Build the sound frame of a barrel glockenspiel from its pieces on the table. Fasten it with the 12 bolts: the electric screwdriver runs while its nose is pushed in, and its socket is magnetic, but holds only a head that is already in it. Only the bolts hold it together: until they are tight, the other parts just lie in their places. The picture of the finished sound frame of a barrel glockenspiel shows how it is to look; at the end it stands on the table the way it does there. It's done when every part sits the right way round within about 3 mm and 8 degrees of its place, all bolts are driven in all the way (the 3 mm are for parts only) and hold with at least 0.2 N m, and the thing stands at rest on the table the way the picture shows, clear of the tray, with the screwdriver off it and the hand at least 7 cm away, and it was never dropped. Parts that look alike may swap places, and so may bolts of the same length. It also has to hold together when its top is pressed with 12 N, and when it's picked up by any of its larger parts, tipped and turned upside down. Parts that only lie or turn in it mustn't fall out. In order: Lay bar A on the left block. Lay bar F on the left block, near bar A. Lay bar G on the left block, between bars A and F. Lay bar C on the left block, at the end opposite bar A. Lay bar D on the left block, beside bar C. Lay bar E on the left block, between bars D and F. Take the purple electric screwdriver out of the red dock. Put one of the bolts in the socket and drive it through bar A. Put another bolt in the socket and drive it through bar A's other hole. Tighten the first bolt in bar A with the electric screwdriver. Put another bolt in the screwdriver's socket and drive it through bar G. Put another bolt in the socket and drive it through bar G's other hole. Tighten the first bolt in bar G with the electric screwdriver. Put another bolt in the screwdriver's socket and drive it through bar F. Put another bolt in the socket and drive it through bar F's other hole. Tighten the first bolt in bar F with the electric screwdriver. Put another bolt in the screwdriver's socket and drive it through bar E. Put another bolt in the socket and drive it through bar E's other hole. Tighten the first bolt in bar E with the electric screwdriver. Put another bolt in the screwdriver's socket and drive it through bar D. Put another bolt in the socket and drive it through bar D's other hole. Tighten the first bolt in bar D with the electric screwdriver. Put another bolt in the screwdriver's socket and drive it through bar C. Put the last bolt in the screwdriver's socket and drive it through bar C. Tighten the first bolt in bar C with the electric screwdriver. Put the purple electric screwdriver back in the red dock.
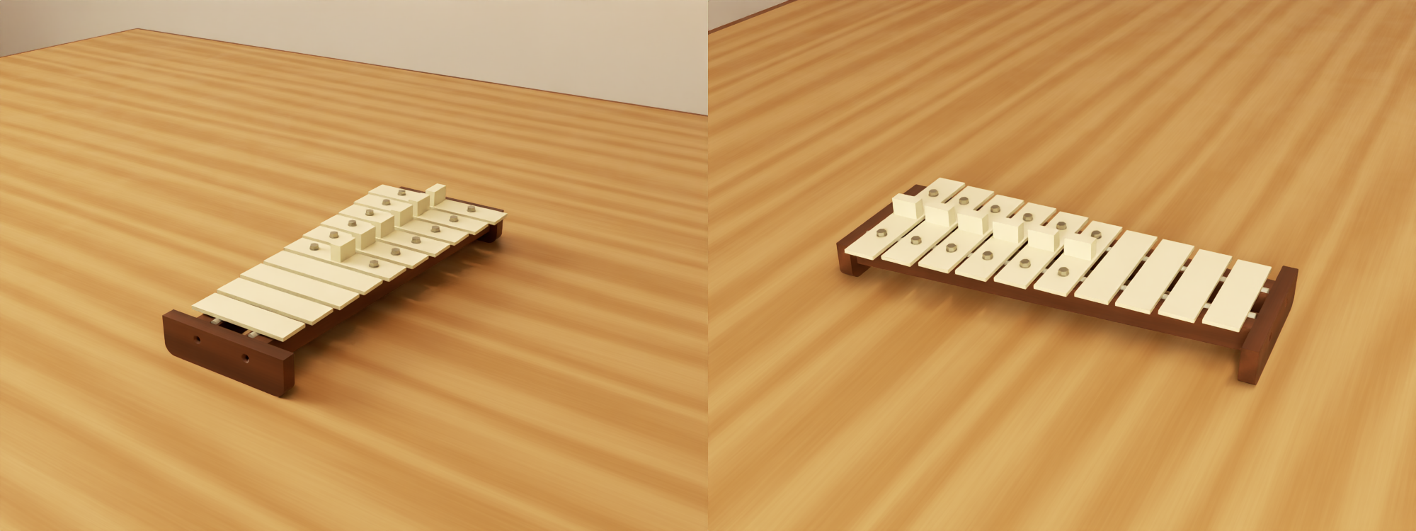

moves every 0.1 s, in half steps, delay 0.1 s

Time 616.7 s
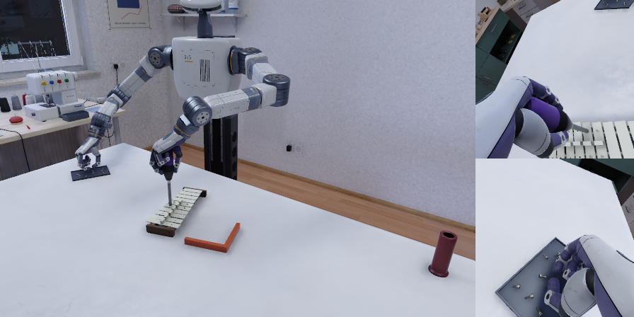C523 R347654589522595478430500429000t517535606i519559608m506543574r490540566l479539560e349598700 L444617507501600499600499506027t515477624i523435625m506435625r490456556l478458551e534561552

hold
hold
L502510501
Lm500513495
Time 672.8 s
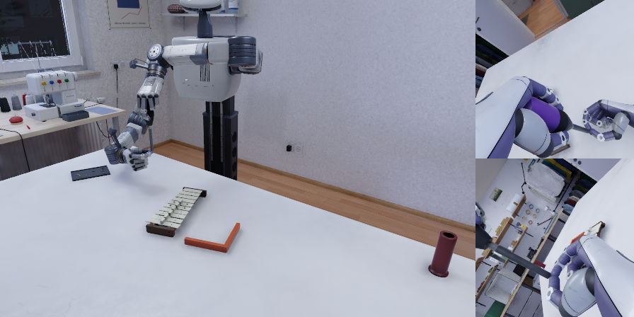C523 R422622556598483497497500400000t518540606i520549607m507545563r490543556l478542551e381624663 L420586556502600501525499597027t515477624i524435625m506435625r490456556l478458551e504529552

Rt503519488i504484487 L500498500
Rt502515491i503487490
Rt501511494i502490493 Lt504465486
Rt501508496i502492495
Rt501505497i501495497l500499500
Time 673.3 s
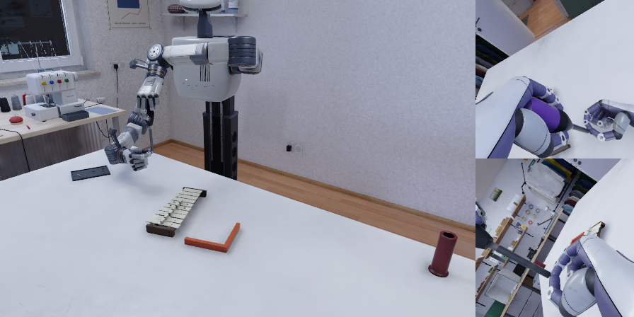C523 R422622556598483497497500400000t518541607i519549608m507545563r490543556l478542551e381624663 L420586556502600501525499597027t515477624i524435625m506435625r490456556l478458551e504529552

Ri501496497m500499502r500499501l500499501
R502502501t501504498
R502504501t500503498i500497498r500499502l501499502
R500506500m500500502r500500502
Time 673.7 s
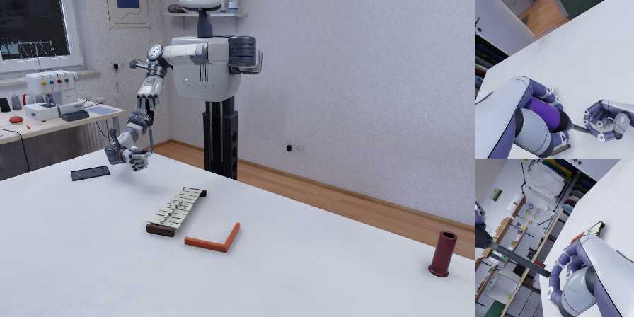C523 R422622556598483497497500400000t518540607i520549608m507544565r490542557l478541552e381624663 L420586556502600501525499597027t515477624i524435625m506435625r490456556l478458551e504529552

R500510500t500502499i500498499m500500503r500499503l501499502
R502512501m500500504r500499503l500499502
R502514501t500501499i500501499m500500504r500499503l500499503
R500512500i500501500m500500504r500500503l500500503
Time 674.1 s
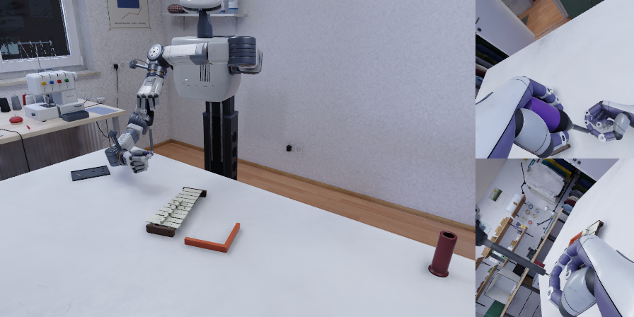C523 R422625556598483497497500400000t517540607i519550608m507544568r490541561l478540555e382625663 L420586556502600501525499597027t515477624i524435625m506435625r490456556l478458551e504529552

R499508502r500500503l501500503
Ri500499500
R500502500
Rm500500501
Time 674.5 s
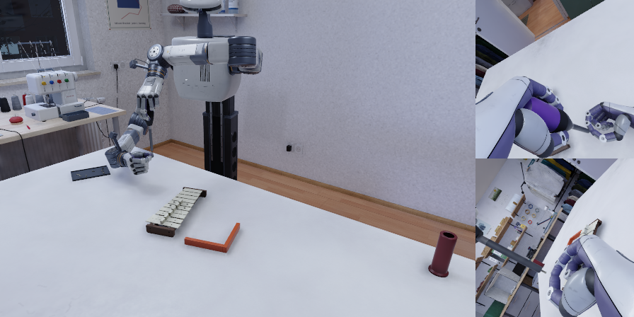C523 R422626556598483497497500400000t517540606i519551608m507544571r490541564l479540558e382625663 L420586556501600501525499597027t515477624i524435625m506435625r490456556l478458551e504529552

hold
hold
hold
hold
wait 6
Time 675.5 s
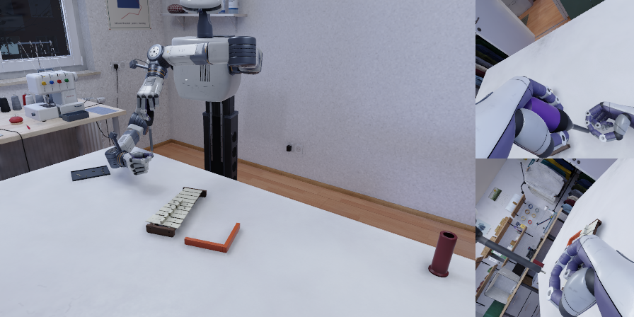C523 R422626556598483497497500400000t517540606i519550608m507544571r490541564l479540558e382625663 L420586556501600501525499597027t515477624i524435625m506435625r490456556l478458551e504529552

hold
hold
hold
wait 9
R479500502501498503500t501507497i501495497 L504496491
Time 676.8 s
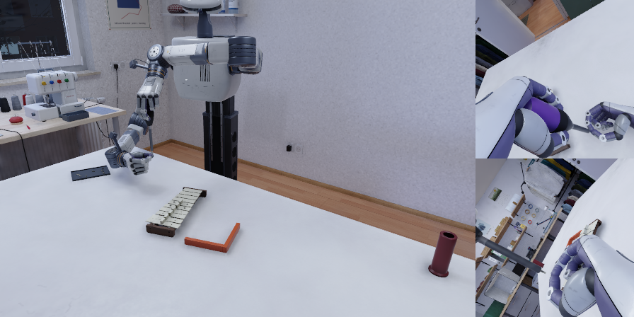C523 R422626556598483497497500400000t517540606i519550608m507544571r490541564l479540558e382625663 L420586556501600501525499597027t515477624i524435625m506435625r490456556l478458551e504529552

R449500506501494507500t502512493i502490493m500500498r500500498l500500498 L510496476500502500500
R442500507500488515500t502515491i503488491m500500497r500500497 L517502455
R461500509498482519500t503518488i504484488r500500498 L524512441500504500500t503465486
R471500511498478523500t502515490i503487491m500500499 L528518425500506500500
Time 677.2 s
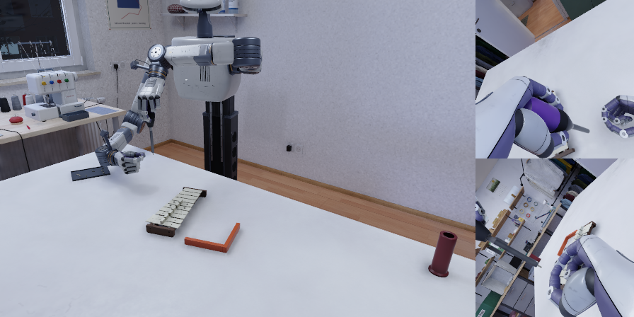C523 R412626558600492505505500400000t517541606i519550607m507544569r490541561l479540556e374621660 L424587548502600501527499596027t515477624i524435625m506435625r490456556l478458551e511531551

R469502515497478527500t501508495i501494496m499500502r500500502l500500502 L532520418e550514496
R461502520496476529500t500499499i499504500r500499504l500499503 L532522416499504502500
R457504523494474528500t500499500r500499504 L532526418499506502500
R455504524492476527500t500496500i499506500m500500502r500500502l500500502 L529530419500506500500
